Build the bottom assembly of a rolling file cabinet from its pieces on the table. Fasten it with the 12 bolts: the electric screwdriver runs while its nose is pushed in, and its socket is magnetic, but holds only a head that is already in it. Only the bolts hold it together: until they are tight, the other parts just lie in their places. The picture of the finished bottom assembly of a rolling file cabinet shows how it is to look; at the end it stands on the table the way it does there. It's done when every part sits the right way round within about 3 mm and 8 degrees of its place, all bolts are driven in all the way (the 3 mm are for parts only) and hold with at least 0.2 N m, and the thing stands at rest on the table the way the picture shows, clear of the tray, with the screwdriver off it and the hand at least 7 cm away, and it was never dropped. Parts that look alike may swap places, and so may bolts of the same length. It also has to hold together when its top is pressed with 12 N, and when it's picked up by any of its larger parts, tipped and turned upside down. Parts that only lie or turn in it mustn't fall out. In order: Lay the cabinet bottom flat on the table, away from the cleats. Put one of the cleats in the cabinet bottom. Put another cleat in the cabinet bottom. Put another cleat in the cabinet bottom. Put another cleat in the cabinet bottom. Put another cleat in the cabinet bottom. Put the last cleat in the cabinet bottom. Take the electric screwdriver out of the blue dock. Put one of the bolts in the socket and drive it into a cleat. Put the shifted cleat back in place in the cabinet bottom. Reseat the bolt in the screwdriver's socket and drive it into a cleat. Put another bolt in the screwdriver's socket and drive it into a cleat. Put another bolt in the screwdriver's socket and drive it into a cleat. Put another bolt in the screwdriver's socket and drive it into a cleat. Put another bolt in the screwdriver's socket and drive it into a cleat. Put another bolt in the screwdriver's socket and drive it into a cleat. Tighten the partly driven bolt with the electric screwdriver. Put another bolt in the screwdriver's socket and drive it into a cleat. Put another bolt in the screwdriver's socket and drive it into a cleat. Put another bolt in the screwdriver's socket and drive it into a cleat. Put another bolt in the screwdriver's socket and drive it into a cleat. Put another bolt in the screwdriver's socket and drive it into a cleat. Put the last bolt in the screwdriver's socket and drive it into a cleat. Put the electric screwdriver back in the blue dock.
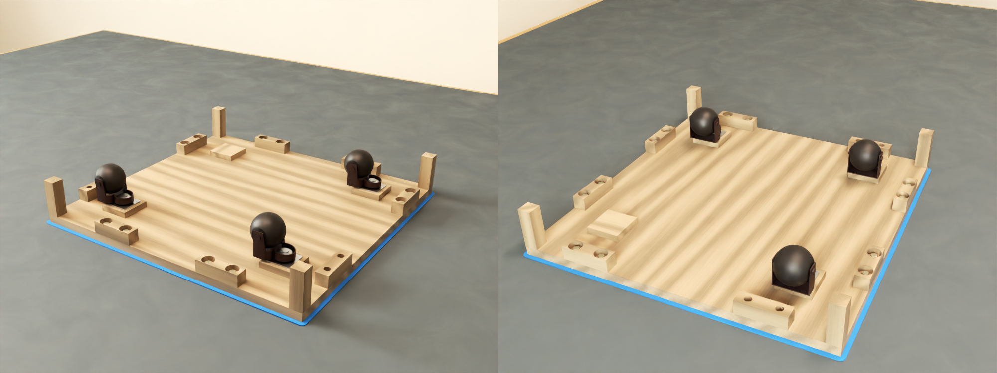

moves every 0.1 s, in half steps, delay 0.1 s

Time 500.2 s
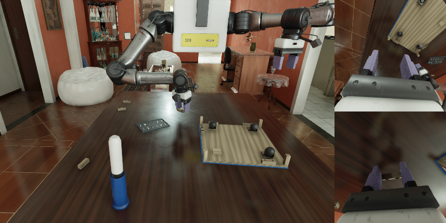C523 R528606508510599507572498431046e438558514 L623540461498600501403498475055e684487512

R541530455485500514500
R521522476491500507500
R507520492
R501520498497500501514
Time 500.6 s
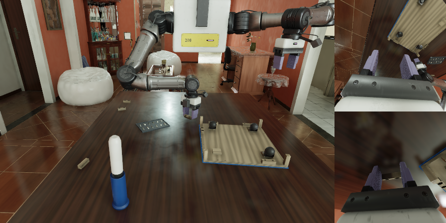C523 R535612500500600497572498431046e452561508 L623540461498600501403498475055e684487512

R500514500500500500512
hold
R499502502
hold
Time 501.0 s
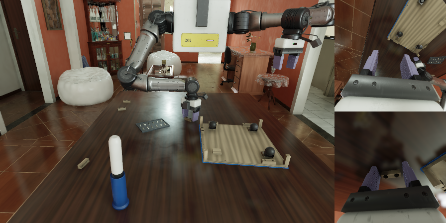C523 R535614500500600497572498431058e453562508 L623540461498600501403498475055e684488512

hold
hold
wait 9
R498500493
R494502487
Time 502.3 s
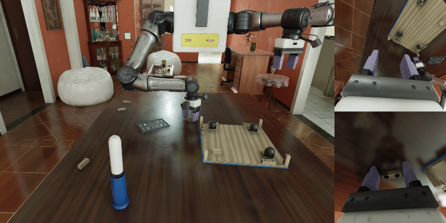C523 R535614500500600497572498431058e453562508 L623540461498600501403498475055e684488512

R490502486
R489502488
R494502492500498500500
hold
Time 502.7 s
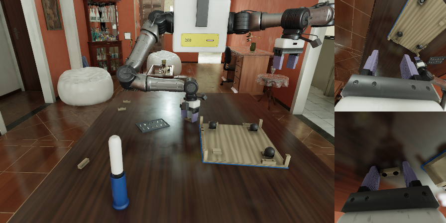C523 R534615498500600497572498431058e451561508 L623540461498600501403498475055e684488512

R500500500
R500500500500500500460
R500500500500500500460
R500500500500500500460
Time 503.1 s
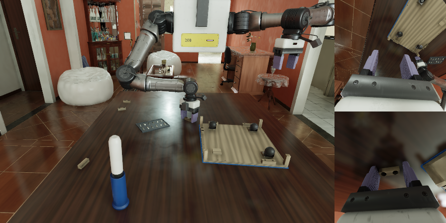C523 R533615497500600497573498432058e451561508 L623540461498600501403498475055e684488512

hold
R500500500500500500460
R500500500500500500490
R500500500500500500490
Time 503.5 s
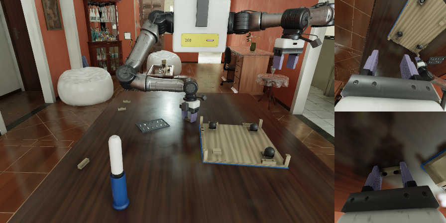C523 R533615497500600497573498432046e451561508 L623540461498600501403498475055e684488512

R500500500500500500490
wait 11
R500498500
R497482501
R496460501500502500500
R500444487500506500500
R507442468500512500500
